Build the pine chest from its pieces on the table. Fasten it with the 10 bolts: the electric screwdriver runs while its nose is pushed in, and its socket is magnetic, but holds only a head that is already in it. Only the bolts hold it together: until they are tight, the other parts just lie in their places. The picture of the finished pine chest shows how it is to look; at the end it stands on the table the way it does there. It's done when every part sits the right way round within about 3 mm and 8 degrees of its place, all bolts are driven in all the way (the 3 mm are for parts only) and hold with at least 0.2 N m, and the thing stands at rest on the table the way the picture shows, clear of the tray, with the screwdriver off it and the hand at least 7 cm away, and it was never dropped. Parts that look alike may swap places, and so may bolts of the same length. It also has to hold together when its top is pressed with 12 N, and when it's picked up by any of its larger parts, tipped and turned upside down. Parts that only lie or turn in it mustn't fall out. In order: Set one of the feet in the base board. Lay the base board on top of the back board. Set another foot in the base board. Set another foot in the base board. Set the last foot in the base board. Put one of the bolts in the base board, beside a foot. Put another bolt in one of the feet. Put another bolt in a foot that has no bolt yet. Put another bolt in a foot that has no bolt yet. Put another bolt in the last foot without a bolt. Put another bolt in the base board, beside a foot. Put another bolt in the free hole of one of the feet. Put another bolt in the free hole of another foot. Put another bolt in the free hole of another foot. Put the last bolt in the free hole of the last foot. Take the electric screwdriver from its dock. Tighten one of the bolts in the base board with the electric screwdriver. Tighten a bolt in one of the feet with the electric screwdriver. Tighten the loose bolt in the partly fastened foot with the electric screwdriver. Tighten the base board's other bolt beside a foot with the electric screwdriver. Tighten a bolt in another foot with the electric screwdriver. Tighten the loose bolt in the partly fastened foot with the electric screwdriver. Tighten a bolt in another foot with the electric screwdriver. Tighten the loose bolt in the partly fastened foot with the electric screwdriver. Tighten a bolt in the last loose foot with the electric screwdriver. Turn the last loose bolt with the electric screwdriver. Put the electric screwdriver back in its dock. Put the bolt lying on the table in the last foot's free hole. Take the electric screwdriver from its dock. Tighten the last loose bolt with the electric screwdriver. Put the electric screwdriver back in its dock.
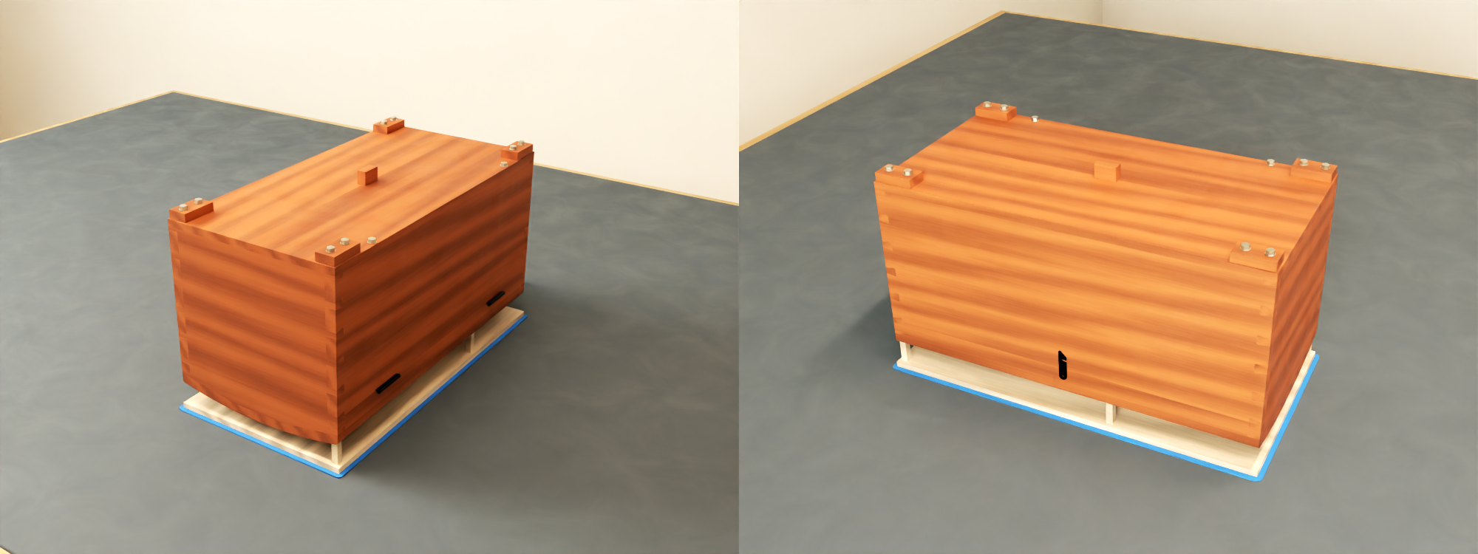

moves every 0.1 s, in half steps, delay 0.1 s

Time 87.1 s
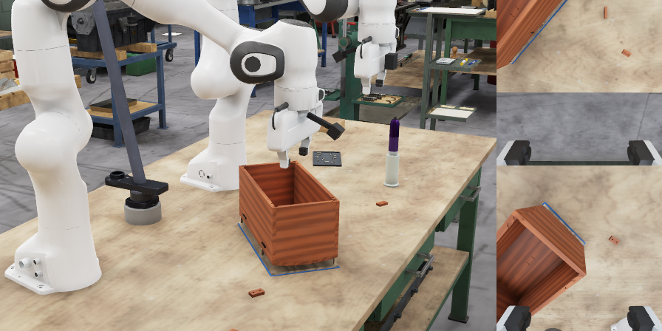C519 R525621615500600500452500412080e413527617 L578598686500600500548500588080e491527767

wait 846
R500500500500500500460 L500500500500500500463
R498502494500500500460 L499506501500506500500
R494506484500500500460 L497514505500512500500
R489512470500498500461 L494526511499524499500
R483518456500496500500 L491538516497534497500
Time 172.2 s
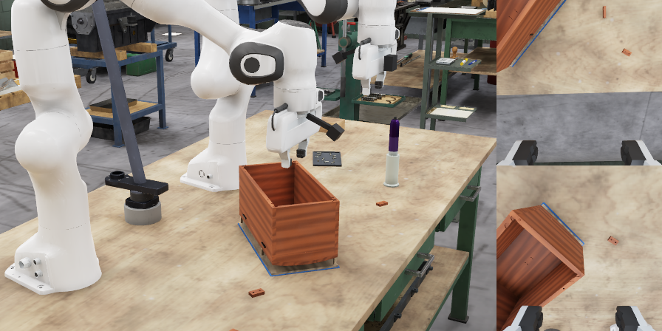C519 R524622613500600500452500412046e413527616 L578601687500600500553500585055e490526767

R475524439500492500500 L486556523497548497500
R469530426500490500500 L484570527497556497500
R464536414500486500500 L481580533496564496500
R463538404500482500500 L477588537495570497500
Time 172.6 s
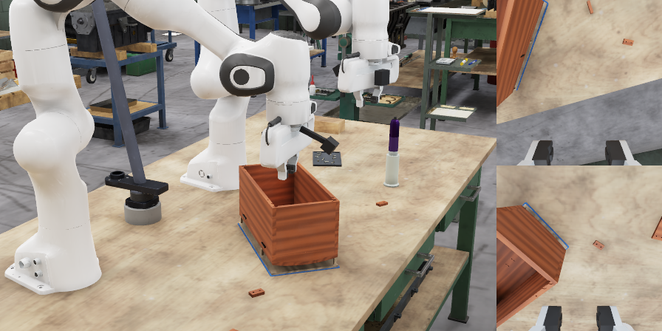C519 R519628599500600500458500409028e411527615 L575613692501600498580500560043e488526770

R462538400500476500500 L474594540495570497500
R460536401500472500500 L474596540495566497500
R462536403500470500500 L475596541493560498500
R462538400499468499500 L476596540494554500500
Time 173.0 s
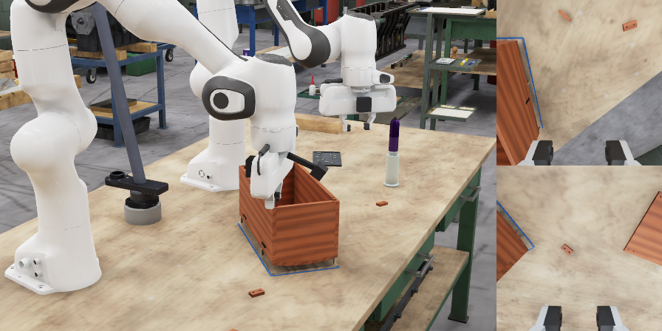C519 R511635578500600500477500403028e412527611 L570633700501600493599500512043e489526771

R462540400497464500500 L476596540494548500500
R463538402499458501500 L474596540493542501500
R462540403500454500500 L474598540494536502500
R460540401499452499500 L475596538496532501500
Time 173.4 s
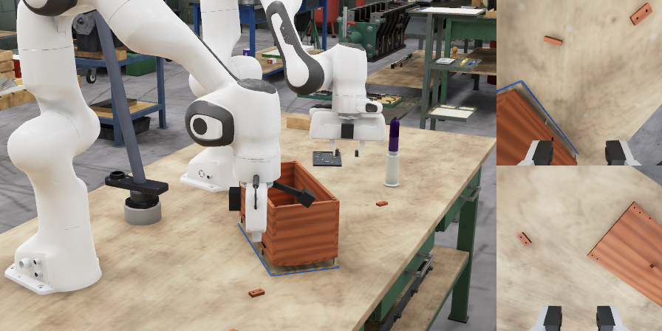C519 R502644558500600500506500400028e417529606 L564653708497599488597500478043e496527766

R460540401499450499500 L477592537496526501500
R460540404499446501500 L478586533496520501500
R460540404499444501500 L483576529496514501500
R464540409499444499500 L486564523499508501500
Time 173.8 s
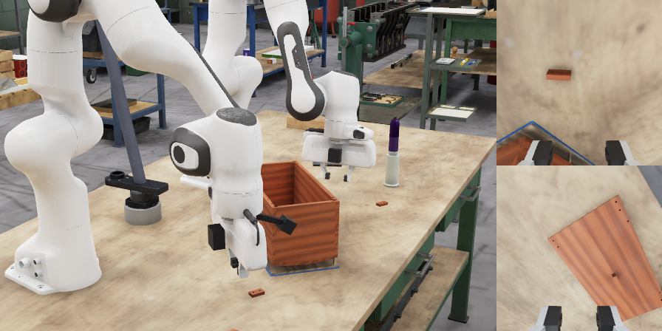C519 R494652537500600500544500410028e424532598 L560672716493599486592500460043e506532755

R469538420499450499500 L491548516499504501500
R474536435499458499500 L494534511
R483530451497468500500 L497520505
R487524464499478501500 L497510503
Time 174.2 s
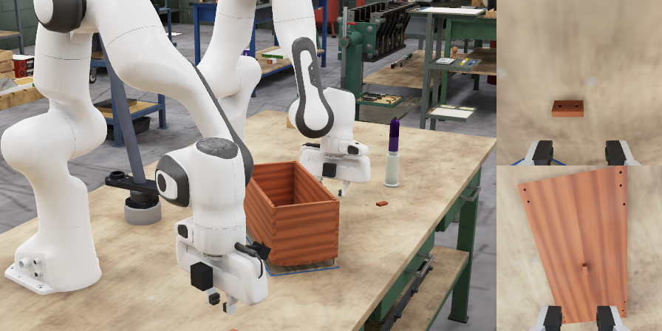C519 R487660521501600500572500431028e429537590 L558681719492598484590500457043e512535750

R494516478500486500500 L501504501500500500500
R496510490
R499506499
hold
